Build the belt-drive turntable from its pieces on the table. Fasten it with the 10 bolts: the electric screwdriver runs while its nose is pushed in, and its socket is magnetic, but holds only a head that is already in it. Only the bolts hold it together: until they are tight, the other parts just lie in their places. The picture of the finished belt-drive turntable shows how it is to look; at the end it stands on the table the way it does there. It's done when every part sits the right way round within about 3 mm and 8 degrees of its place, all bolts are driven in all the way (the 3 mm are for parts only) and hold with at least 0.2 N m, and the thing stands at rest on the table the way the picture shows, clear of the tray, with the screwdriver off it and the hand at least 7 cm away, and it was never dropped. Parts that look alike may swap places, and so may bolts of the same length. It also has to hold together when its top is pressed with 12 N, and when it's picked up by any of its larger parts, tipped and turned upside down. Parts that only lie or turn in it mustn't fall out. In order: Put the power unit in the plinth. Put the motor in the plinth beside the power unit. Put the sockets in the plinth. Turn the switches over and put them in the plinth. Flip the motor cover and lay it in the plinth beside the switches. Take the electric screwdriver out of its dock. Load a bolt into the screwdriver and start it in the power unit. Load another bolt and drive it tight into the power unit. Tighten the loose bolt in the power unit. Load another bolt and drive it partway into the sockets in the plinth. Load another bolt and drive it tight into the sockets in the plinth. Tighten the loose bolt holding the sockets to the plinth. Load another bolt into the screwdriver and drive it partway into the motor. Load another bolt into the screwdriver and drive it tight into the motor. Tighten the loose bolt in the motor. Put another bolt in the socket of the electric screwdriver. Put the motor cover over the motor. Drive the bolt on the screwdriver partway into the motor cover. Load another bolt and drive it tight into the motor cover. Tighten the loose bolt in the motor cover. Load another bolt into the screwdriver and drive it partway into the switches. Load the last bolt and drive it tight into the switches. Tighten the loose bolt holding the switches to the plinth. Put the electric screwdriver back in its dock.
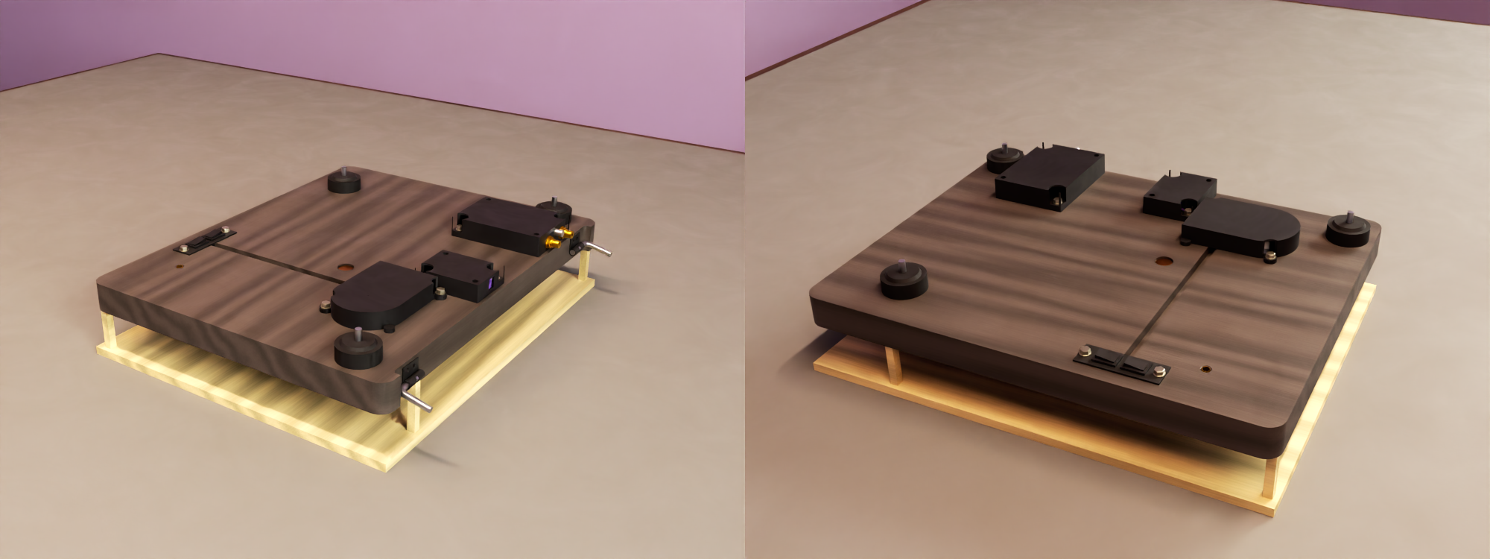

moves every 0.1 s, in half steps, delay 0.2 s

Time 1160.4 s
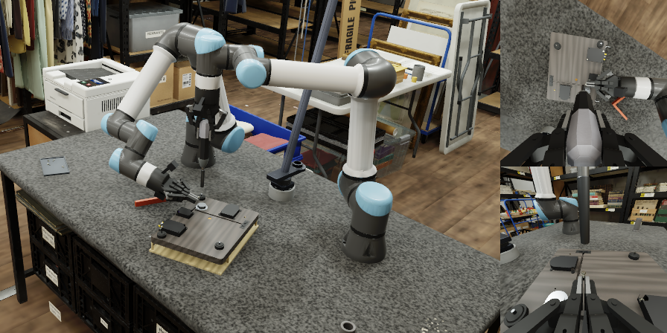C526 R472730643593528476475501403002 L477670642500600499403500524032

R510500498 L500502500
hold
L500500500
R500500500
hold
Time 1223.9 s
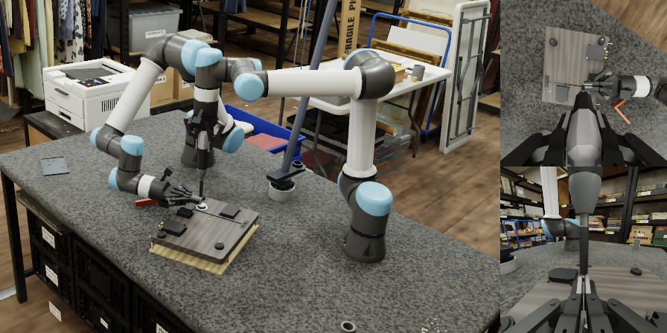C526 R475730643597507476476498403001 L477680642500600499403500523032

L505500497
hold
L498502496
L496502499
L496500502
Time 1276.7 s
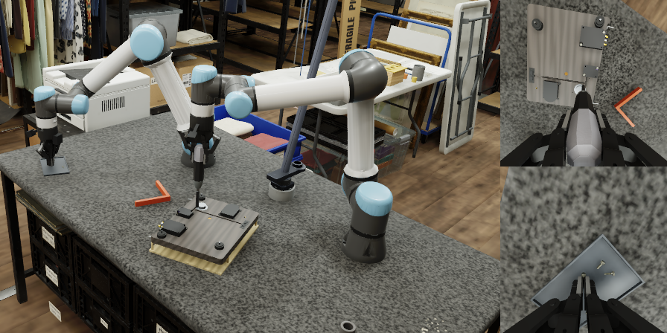C526 R321754735501600499532500595002 L474696652500600499403500524032

L500498503
hold
L497500500
hold
hold
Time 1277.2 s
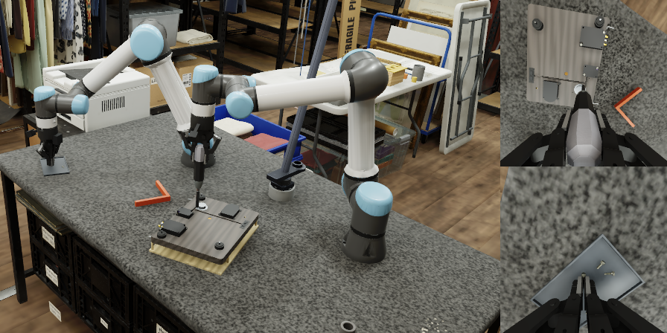C526 R321754735501600499532500595002 L474696653499600499403499524032

hold
hold
hold
hold
hold
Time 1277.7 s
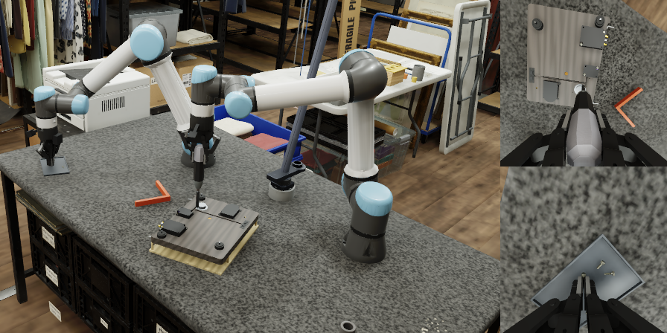C526 R321754735501600499532500595002 L474696652500600499403500524032

hold
hold
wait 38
L500502500
L501508498
L501510498
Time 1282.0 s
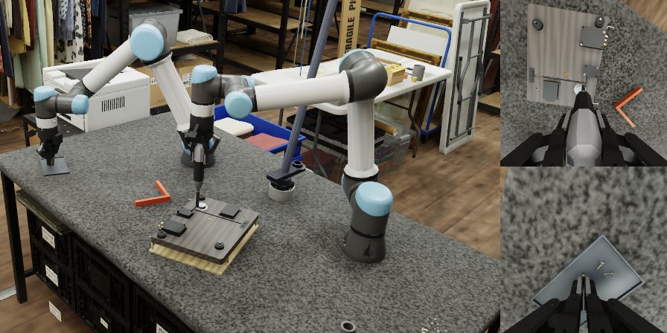C526 R321754735501600499532500595002 L474696652500600499403500524032

hold
L500506500
hold
hold
hold
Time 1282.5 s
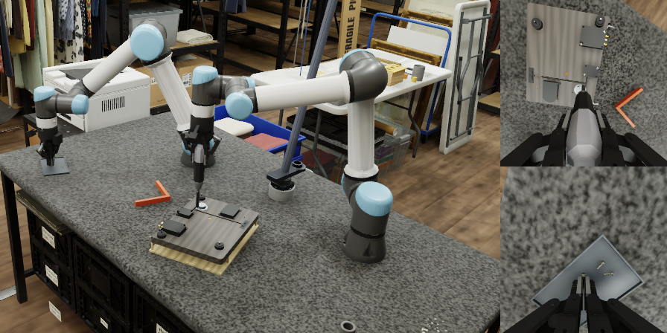C526 R321754735501600499532500595002 L474697652499600499403500524032

hold
hold
hold
hold
hold
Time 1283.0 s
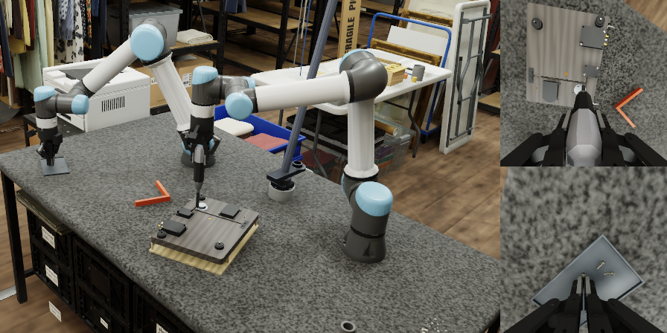C526 R321754735501600499532500595002 L474697652499600499403500524032

hold
L500502500
L500498500
L500496500
L500494500
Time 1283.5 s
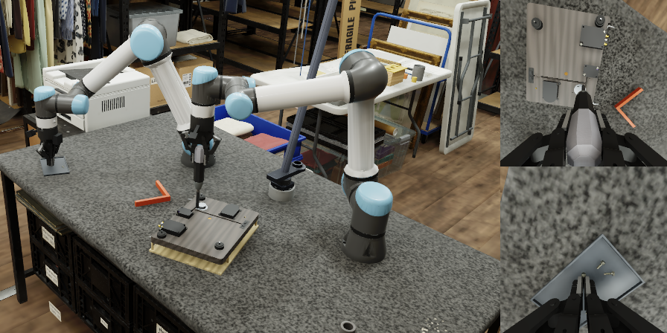C526 R321754735501600499532500595002 L474697652499600499403500524032

hold
L498496499
L498498499
hold
hold
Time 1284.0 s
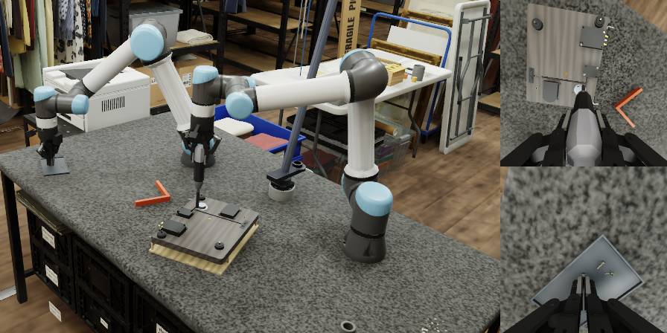C526 R321754735501600499532500595002 L474697652499600499403500524032

hold
hold
hold
hold
hold
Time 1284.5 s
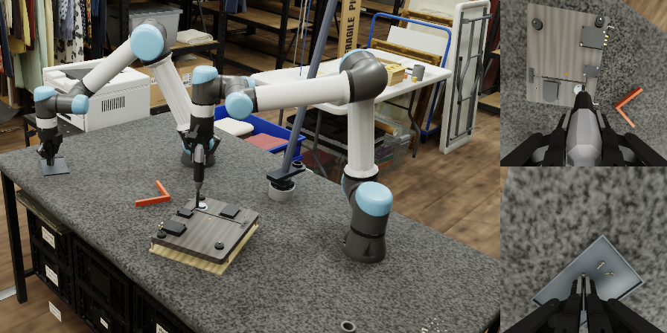C526 R321754735501600499532500595002 L474697652499600499403500524032

hold
hold
hold
hold
hold
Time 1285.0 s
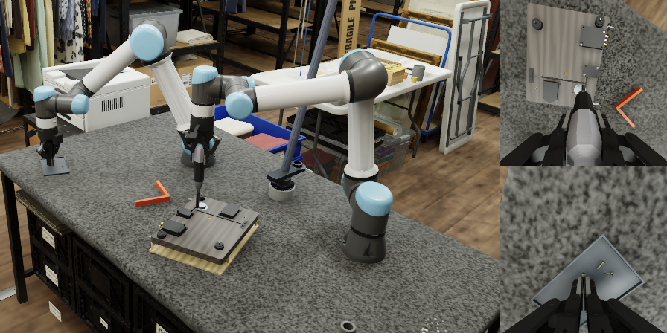C526 R321754735501600499532500595002 L474697652499600499403500524032

hold
hold
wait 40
L500500500
L500510500
L498516499
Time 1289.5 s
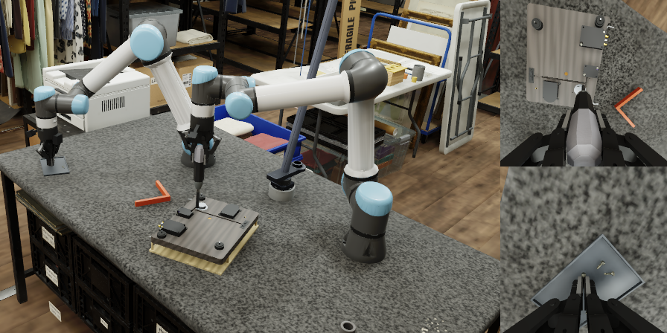C526 R321754735501600499532500595002 L474697652499600499403500524032

hold
hold
hold
hold
hold
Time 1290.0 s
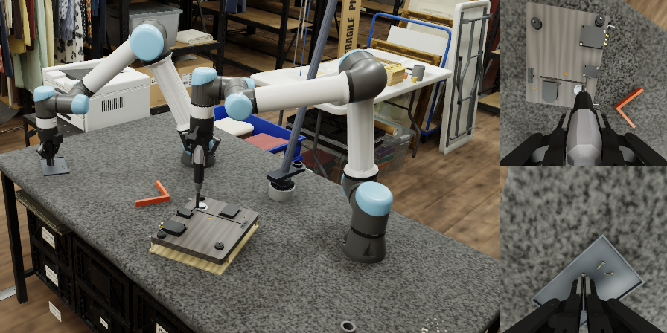C526 R321754735501600499532500595002 L474698652500600499403500524033

hold
L501510498
hold
hold
L500508500
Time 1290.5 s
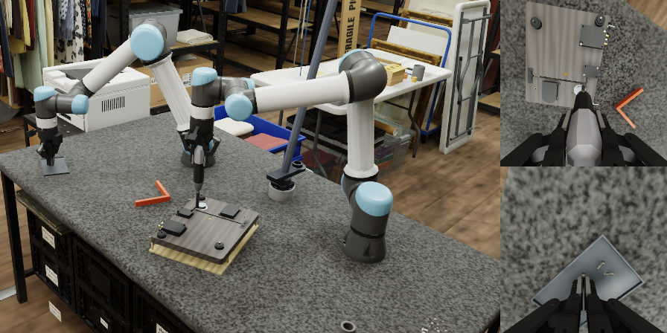C526 R321754735501600499532500595002 L474698652500600499403500524033

hold
hold
L501510498
hold
hold
